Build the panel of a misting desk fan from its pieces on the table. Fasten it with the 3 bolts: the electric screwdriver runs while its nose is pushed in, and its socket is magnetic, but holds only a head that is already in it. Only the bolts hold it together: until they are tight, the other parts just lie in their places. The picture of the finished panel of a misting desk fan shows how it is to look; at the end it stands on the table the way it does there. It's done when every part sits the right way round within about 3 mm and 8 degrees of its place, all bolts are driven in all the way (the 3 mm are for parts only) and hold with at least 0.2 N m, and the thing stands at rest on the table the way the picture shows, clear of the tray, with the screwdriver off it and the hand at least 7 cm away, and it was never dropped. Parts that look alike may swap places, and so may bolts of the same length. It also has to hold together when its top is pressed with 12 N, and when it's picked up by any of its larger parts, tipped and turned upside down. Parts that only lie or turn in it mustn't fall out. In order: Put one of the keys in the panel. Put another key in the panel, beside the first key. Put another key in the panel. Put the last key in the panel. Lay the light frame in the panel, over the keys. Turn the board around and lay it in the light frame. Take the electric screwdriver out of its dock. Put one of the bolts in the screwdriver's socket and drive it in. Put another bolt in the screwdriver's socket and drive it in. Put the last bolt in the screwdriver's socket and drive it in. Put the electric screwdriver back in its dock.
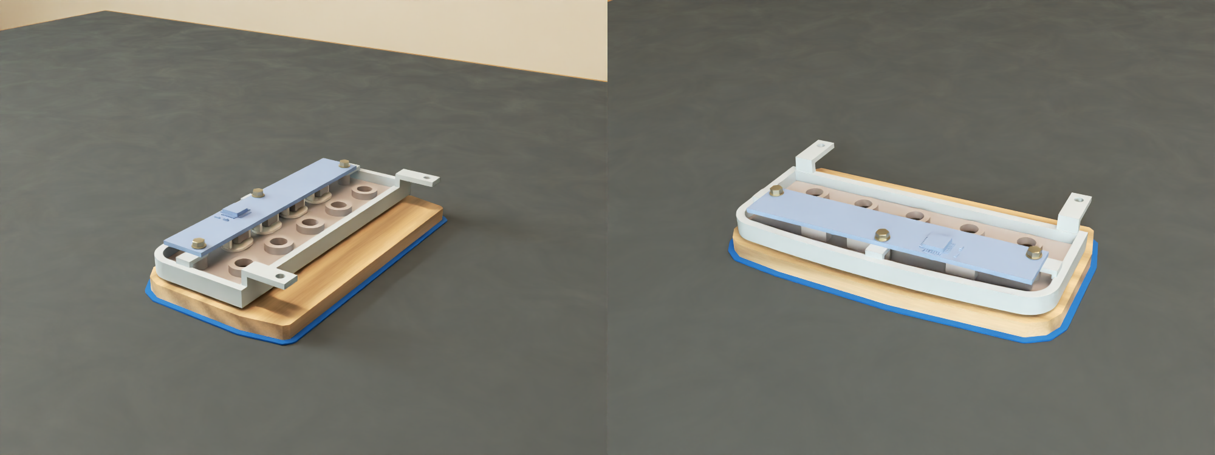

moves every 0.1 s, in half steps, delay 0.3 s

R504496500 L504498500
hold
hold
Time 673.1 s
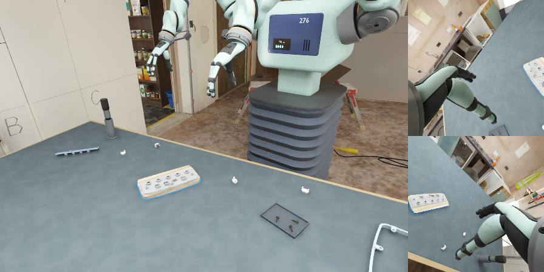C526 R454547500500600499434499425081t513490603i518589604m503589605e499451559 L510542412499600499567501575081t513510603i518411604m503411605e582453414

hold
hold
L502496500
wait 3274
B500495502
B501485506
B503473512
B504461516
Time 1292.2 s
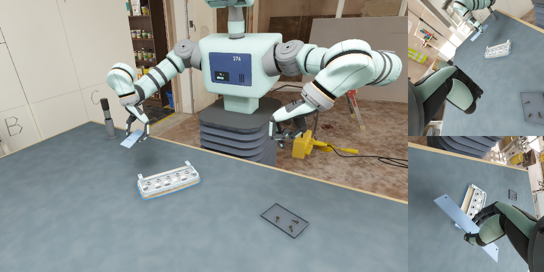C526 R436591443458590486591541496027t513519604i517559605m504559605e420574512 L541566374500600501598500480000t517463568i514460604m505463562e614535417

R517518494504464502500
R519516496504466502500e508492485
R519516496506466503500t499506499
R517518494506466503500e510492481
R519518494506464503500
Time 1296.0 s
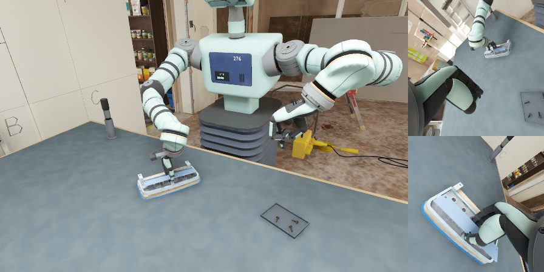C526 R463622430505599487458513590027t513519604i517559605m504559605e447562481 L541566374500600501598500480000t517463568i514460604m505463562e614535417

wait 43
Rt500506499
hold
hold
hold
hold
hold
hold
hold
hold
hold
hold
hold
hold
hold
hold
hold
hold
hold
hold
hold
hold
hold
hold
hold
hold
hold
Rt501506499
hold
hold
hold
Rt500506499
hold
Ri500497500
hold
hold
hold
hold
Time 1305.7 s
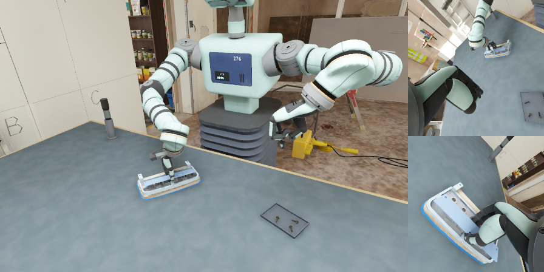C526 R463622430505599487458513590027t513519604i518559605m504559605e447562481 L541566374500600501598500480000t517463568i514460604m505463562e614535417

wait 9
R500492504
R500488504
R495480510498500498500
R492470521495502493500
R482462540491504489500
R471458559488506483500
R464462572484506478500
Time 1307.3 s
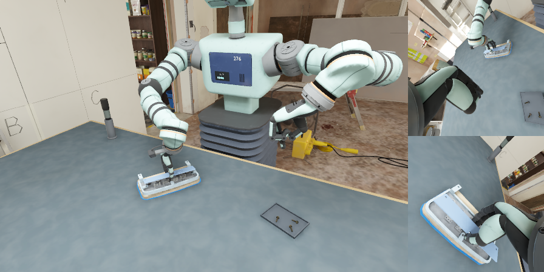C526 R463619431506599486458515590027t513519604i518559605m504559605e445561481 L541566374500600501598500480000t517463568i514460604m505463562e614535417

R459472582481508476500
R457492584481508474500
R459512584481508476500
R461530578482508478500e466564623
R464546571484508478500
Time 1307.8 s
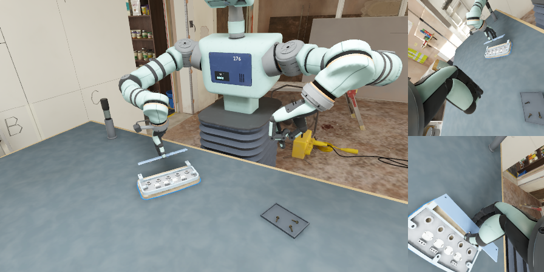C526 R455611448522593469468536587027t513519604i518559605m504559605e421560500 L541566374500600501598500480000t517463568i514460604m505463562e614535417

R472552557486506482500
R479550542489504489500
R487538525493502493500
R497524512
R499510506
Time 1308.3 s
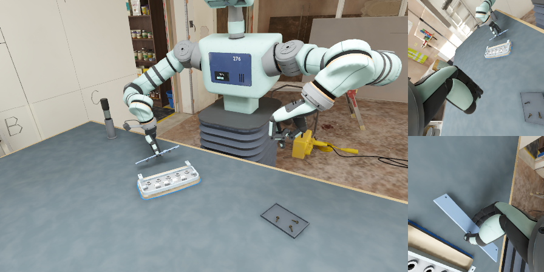C526 R446622466536581453483555582027t513519604i518559605m504559605e413576534 L541566374500600501598500480000t517463568i514460604m505463562e614535417

R500502502m500497499
hold
hold
hold
hold
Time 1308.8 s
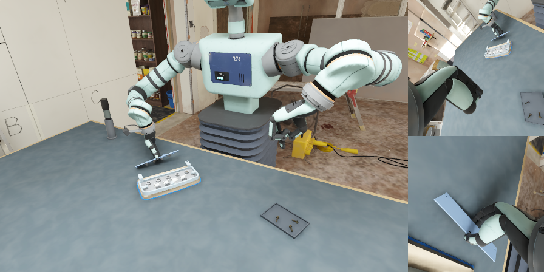C526 R445627468538579451484557581027t513519604i518559605m503559605e415581540 L541566374500600501598500480000t517463568i514460604m505463562e614535417

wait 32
R502500502
R502504502
R502506502
R502504502
hold
hold
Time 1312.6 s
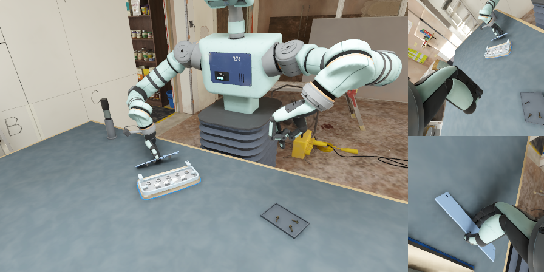C526 R445628468537579451484557581027t513519604i518559605m503559605e416582540 L541566374500600501598500480000t517463568i514460604m505463562e614535417

R500498502
hold
hold
hold
Rt500503500i500498500m500499500
Rt500501500i500499500
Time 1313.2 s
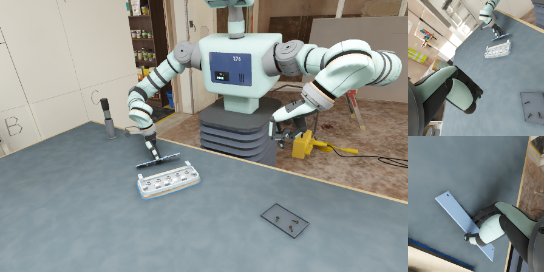C526 R445628468537579451484557581028t513519604i518559605m503559605e416582540 L541566374500600501598500480000t517463568i514460604m505463562e614535417

Rt500499500i500501500m500501500
Rt500499500i500502500m500502500
Rt500498500i500503500m500503500
Rt500497500i500503500m500503500
Rt500495500i500505500m500506500
hold
Rt500497500
Ri500503500
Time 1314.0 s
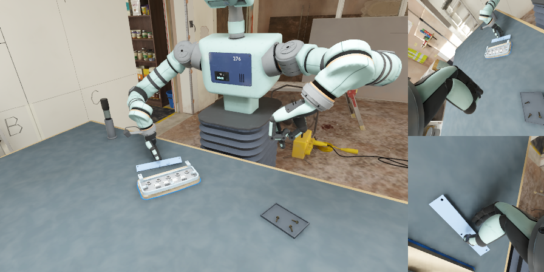C526 R445628468537579451484557581033t513517605i518562605m503562606e416582540 L541566374500600501598500480000t517463568i514460604m505463562e614535417

Ri500504500
hold
R500496502i500504500
R500492502i500505501
R500484502
R500474502i500501500
R500468502i500498500
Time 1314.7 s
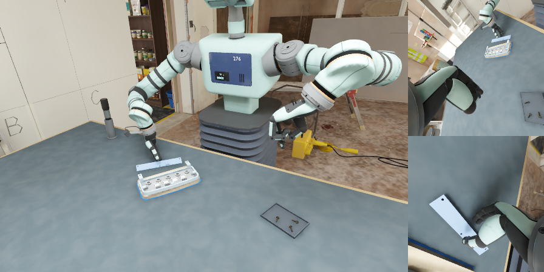C526 R445628468537579451484557581042t513512605i518566605m503567606e416582540 L541566374500600501598500480000t517463568i514460604m505463562e614535417

R500466502
R500468502i500498500
R500476502
R502486502
R500492502
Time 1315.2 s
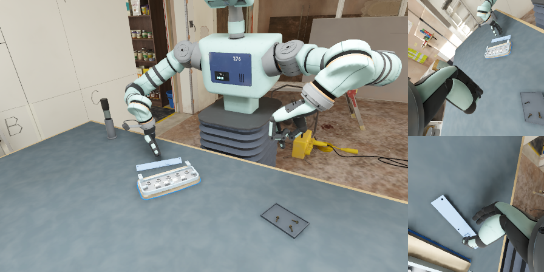C526 R445621468537579451484557580042t513512605i518567606m503567606e413578540 L541566374500600501598500480000t517463568i514460604m505463562e614535417

hold
hold
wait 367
R502492502 L497500508
R502484502 L490504517500500502500
R500470500e495488493 L481512530500498504500
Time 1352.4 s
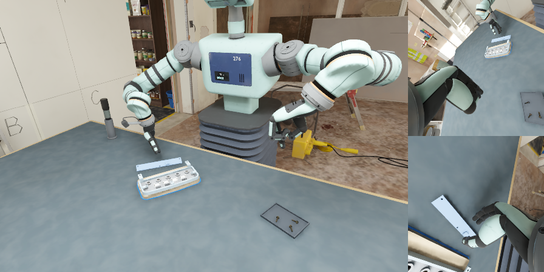C526 R445619468537579451484557581042t513512605i518567606m503567606e412576539 L541566374500600501598500480000t517463568i514460604m505463562e614535417

R500452502 L467526545501496506500
R502434502 L457534558503496510500
R500422502 L450538567503496512500
R500418500 L446542571501496512500
R502424500 L444544574501496512500i500499500
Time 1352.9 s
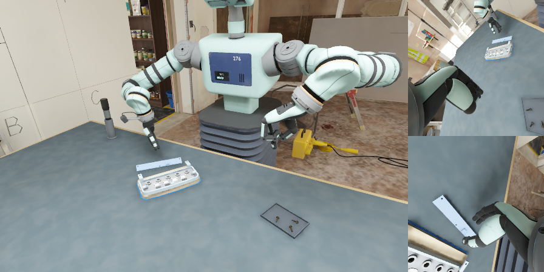C526 R445612468537579451484557580042t513512605i518567606m503567606e410572538 L536570380498600501598503481000t517463568i515460604m505463562e616537418

R502440502 L441544576503496512500
R500458502 L441544576503496512500
R500474502 L444544574503496512500i500499501
R500488502 L446542575500496514500
L444542574500494514500
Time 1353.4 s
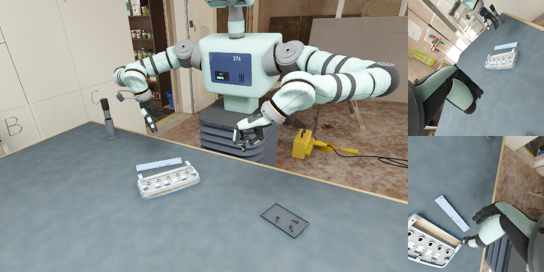C526 R445593468537579451484557580042t513512605i518567606m503567606e405556535 L521582399487599502598513485000t517463568i515461604m505463562e617544419

L442542574501494512500
L442544574501496512500
L442544572501496512500
L442542572501496512500
L444540574501496512500
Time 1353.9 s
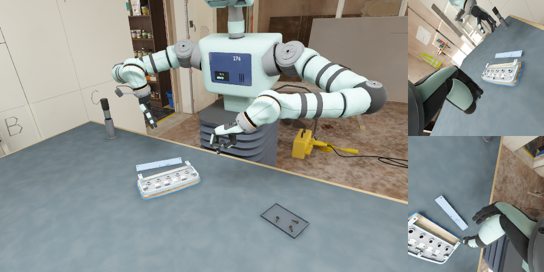C526 R445590468537579451484557580042t513512605i518567606m503567606e404554535 L505595419476597503596525491000t517463568i515460604m505463562e610557418

L446540575499494512500
L445540577499494512500
L445538577500494514500
L445538577498494514500
L445538577499494512500
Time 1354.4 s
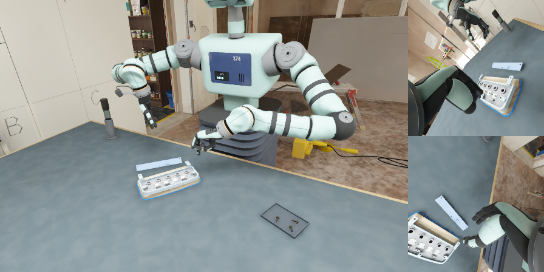C526 R445590468537579451484557580042t513512605i518567606m503567606e404554535 L488607439465594502593535495000t517463568i515460604m505463562e597581425

L443536576499496512500
L446536567499496510500
L458536554499496508500
L472532537499496506500
L486526519500498504500
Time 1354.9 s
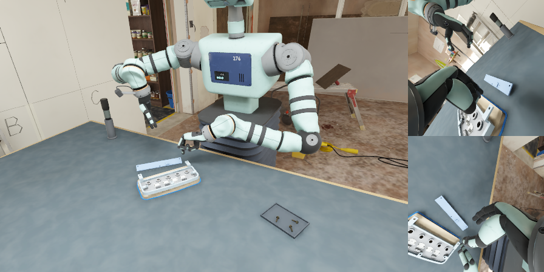C526 R445590468538579451484557580042t513512605i518567606m503567606e404554535 L472618460454589501589546499000t517463568i515460604m505463562e584603445

L495518508
hold
hold
hold
hold
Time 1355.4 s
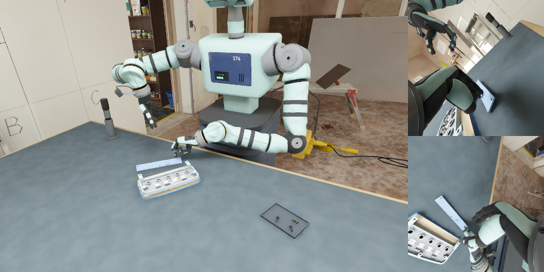C526 R445590469538579451484557580042t513512605i518567606m503567606e404554535 L465626469450586500586550501000t517463568i515460604m505463562e579609457

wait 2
R504496500
R512498497504500500500
R525504493512498503500
R535508490519494508500
R543508489525494513500e514466423
R543508491530496521500e522446412
R533506494533496532500e533430405
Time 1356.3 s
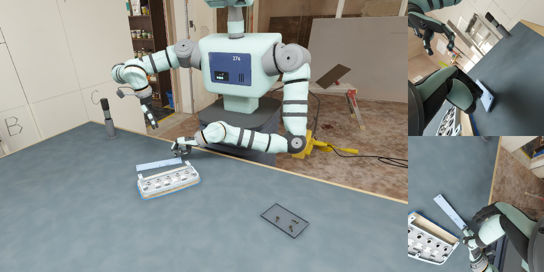C526 R447591468537581455483554583042t513512605i518567606m503567606e405553531 L465626469450586500586550501000t517463568i515460604m505463562e579609457

R514500498532498542500e540420410
R496492500527504547500e545418420
R482484500519506548500e547420437
R474480499513508546500
R476478499508508537500e538446466
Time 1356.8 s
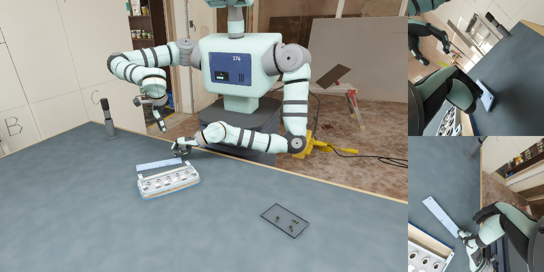C526 R455594466516597482470522593042t513512605i518567606m503567606e412538507 L465626469450586500586550501000t517463568i515460604m505463562e579609457

R484484500506504523500
R494492501
R498496502500500502500
hold
hold
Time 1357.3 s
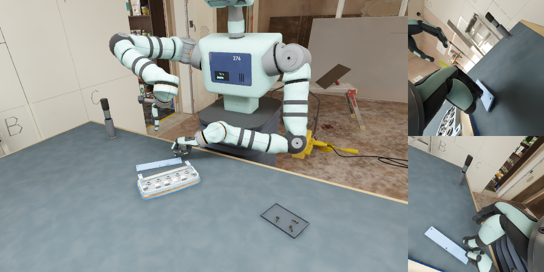C526 R449589466479598495473499596042t513512605i518567606m503567606e422521495 L465626469450586500586550501000t517463568i515460604m505463562e579609457

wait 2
R502498500m500499500
R502508500
R500522502i500499500
R502542502t500501500m500499500
R504564502t500502500i500498500m500498500
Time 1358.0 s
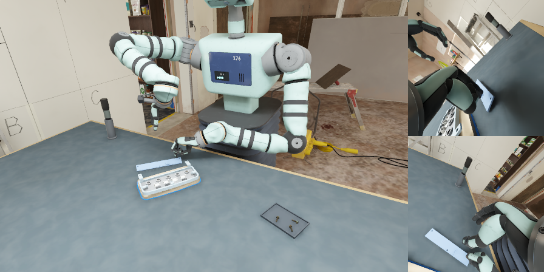C526 R448589466478598495473499596042t513512605i518567606m503567606e422521495 L465626469450586500586550501000t517463568i515460604m505463562e579609457

R502582502t500504499i500497499m500498499
R500592500t500509499i500494499m500496499
R500586502t499500500i500500499m500499500
R502574504t500498500i500502500m500501500
R502554502
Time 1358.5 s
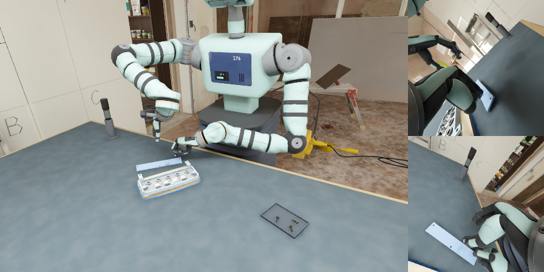C526 R448604466478598495473499596038t513514604i518564605m503565605e422533493 L465626469450586500586550501000t517463568i515460604m505463562e579609457

R502534502t500498500m500501500
R502516502
hold
R502496500
hold
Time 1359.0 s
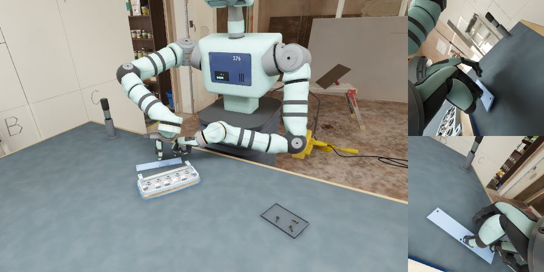C526 R448623466478598495473499596037t513515604i518564605m503565605e424549493 L465626469450586500586550501000t517463568i515460604m505463562e579609457

hold
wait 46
L500500502
R500500502 L500506502
R502504502 L502512502
R502504500500502502500 L502518502
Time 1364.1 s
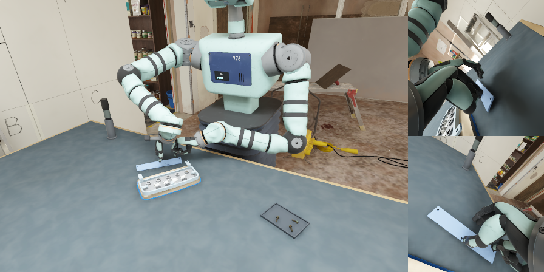C526 R448624466479598495473499596038t513514604i518565605m503565605e424549493 L465626469450586500586550501000t517463568i515460604m505463562e579609457

R502502500 L502516504
L502510504
L502506504i500501500
R502496502 L502502504
L502502504
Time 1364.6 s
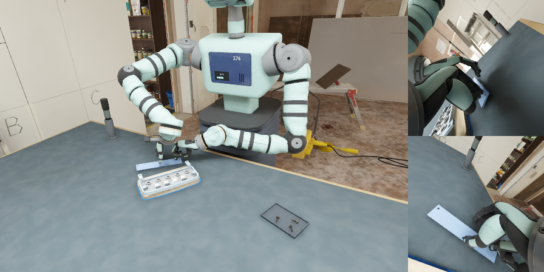C526 R448625466478597495474499596038t513514604i518565605m503565605e425550493 L465630469450586500586550501000t517463568i515460604m505463562e579610458

Li499500500
L500502502
hold
Li500501500
hold
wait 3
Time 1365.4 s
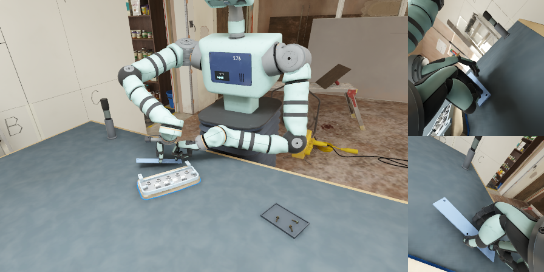C526 R448625466478597495473499596038t513514604i518565605m503565605e425550493 L465631470449586500586551501000t517463568i514459605m505463562e580610459

hold
hold
hold
hold
hold
hold
hold
hold
Li500502499
hold
hold
Li500503499
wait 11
Li501503499
hold
hold
hold
hold
hold
Li500503499
hold
hold
R500500502
R500502502 Li500502499
R502504502500502498500
R502508500500504498500 Li500501499
R502508500
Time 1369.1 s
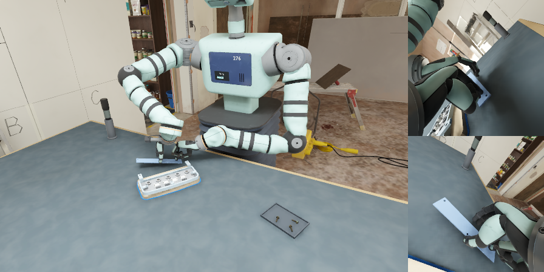C526 R448625466478597495473499596038t513514604i518565605m503565605e425550493 L465631470449586500586551501000t517463568i515460604m505463562e580610459

R500506502500502500500
R500502502
hold
hold
hold
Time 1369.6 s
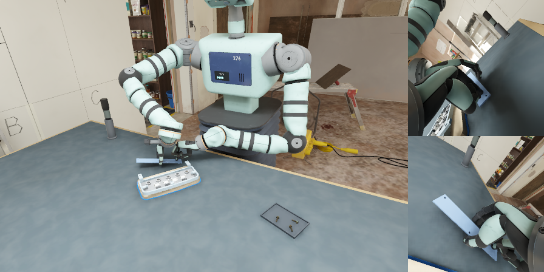C526 R448628466478598496476499597038t513514604i518565605m503565605e425552493 L465631470449586500586551501000t517463568i515461604m505463562e580610459

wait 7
Li499500500
hold
Li499499500
hold
hold
hold
hold
Li499499501
hold
Li499498500
Li499500500
hold
Li500501500
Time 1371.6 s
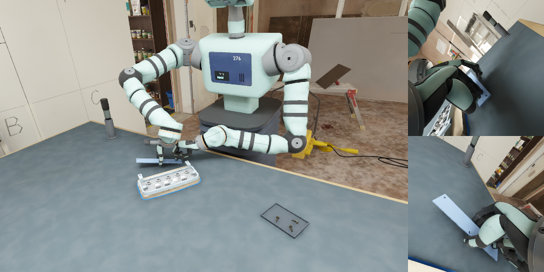C526 R448628466478598496476499597038t513514604i518565605m503565605e425552493 L465631470449586500586551501000t517463568i514460604m505463562e580610459

Li499500500
hold
Rt500504500i500497500m500496500 Li499499500
Rt500505500i500496500m500495500
Rm500495500
Rt500504500i500496500m500496500
Rt500499500i500501500m500499500
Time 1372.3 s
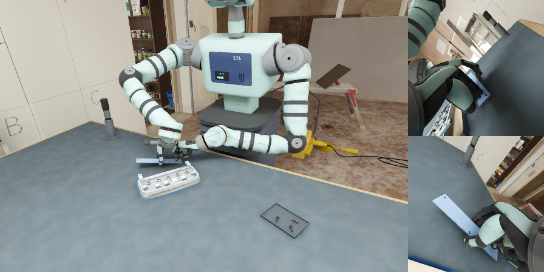C526 R448628466478598496476499597035t513516604i518563605m503563605e425552493 L465631470449586500586551501000t517463568i515460604m505463562e580610459

Rt500504499i500499500
Rt500505499i500498500m500499499
Rt501506499i500497500m500498499
Rm500497499
hold
Ri500497499
Rt500505499
Li499498501
hold
Li499496501
hold
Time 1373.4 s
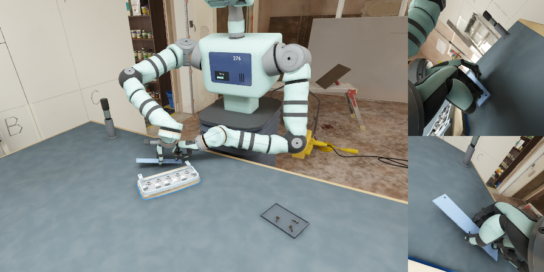C526 R448628466478598496476499597028t513520604i518560605m503560605e425552493 L465631470449586500586551501000t517463568i515460604m505463562e580610459

Li499498500
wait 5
Li499500501
hold
hold
Li499500500
hold
Li500501500
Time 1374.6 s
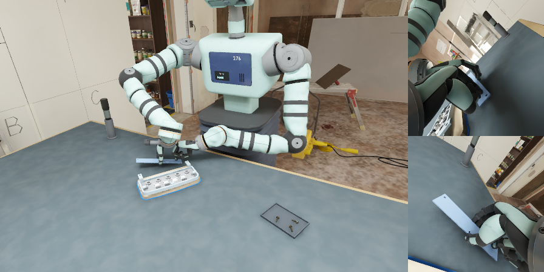C526 R448628466478598496476499597028t513520604i518560605m503560605e425552493 L465631470449586500586551501000t517463568i514459605m505463562e580610459

hold
Li499500500
hold
Li499499500
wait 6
Rt500503500i500499500m500498500
Rt500501500m500499500
Rt500499500i500501500m500501500
Rt500499500i500502500m500502500 Li499498501
Rt500498500i500503500m500503500
Rt500498500 Li499496501
Ri500501500 Li499497501
Rt500498500i500501500m500502500 Li499498500
Rt500498500 Li500499500
Ri500501500
hold
